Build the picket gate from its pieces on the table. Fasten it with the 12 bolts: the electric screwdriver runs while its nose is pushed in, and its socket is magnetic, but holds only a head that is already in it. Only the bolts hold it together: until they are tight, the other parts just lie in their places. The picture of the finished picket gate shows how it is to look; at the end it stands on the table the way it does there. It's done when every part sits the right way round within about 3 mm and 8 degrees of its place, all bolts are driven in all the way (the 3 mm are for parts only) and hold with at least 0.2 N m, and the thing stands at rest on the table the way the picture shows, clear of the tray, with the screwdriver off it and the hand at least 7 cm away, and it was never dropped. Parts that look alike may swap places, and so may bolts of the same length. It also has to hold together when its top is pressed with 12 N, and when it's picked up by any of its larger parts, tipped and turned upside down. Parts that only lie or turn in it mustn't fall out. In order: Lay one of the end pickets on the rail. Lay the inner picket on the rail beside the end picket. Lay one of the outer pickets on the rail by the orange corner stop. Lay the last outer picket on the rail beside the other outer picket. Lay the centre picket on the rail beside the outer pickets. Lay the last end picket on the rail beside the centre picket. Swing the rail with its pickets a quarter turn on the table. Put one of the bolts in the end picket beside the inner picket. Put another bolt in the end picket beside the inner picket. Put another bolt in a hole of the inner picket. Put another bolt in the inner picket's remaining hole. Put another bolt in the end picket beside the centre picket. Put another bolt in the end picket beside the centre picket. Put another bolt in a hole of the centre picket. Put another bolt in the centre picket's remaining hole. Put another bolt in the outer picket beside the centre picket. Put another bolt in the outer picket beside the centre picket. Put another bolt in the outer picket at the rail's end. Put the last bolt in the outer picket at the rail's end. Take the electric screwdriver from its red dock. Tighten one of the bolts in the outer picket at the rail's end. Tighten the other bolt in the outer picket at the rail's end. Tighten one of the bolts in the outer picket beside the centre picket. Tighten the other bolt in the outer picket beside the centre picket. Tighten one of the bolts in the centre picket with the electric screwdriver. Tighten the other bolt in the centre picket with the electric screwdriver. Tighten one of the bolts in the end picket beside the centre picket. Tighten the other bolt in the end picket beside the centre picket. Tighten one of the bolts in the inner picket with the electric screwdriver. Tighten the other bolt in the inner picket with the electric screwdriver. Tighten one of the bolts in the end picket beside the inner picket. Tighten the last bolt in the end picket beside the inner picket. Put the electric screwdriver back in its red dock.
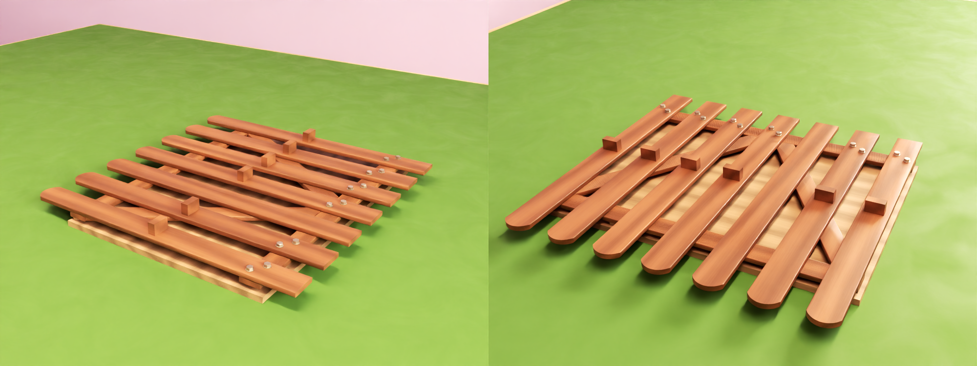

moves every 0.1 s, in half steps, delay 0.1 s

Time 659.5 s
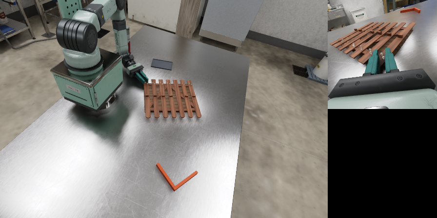C549 R495685463568520429428500431012e445593511

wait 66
R500496500
R500486500
R498474504
R495464511504500504500
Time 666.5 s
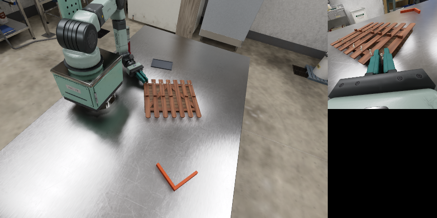C549 R495684463568520430428500431012e445592511

R488456525509500509500
R480448544516500515500
R474444561520500518540
R467444570524500522540
